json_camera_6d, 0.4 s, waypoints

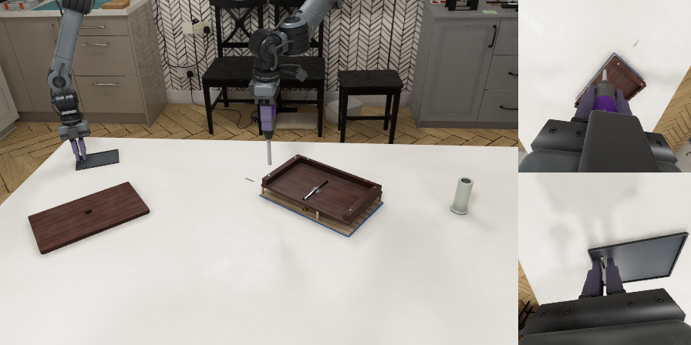R -637 -57 1611, 11 93 35, 96 -20 22, 12. L 26 -135 1211, 4 84 54, 21 -53 82, 35. Base. Camera 812, -5 -84 -54
{"right": {"position": [-0.637, -0.057, 1.611], "rotation": [-0.270, -0.307, 0.913, 0.956, -0.196, 0.217], "gripper": 0.012}, "left": {"position": [0.026, -0.135, 1.211], "rotation": [-0.977, -0.077, 0.200, 0.210, -0.534, 0.819], "gripper": 0.035}, "base": [0.000, 0.000, 0.000]}

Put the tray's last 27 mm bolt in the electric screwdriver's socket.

{"right": {"position": [-0.637, -0.057, 1.611], "rotation": [-0.270, -0.307, 0.913, 0.956, -0.196, 0.217], "gripper": 0.003}, "left": {"position": [0.025, -0.136, 1.211], "rotation": [-0.977, -0.077, 0.200, 0.210, -0.534, 0.819], "gripper": 0.025}, "base": [0.000, 0.000, 0.000]}
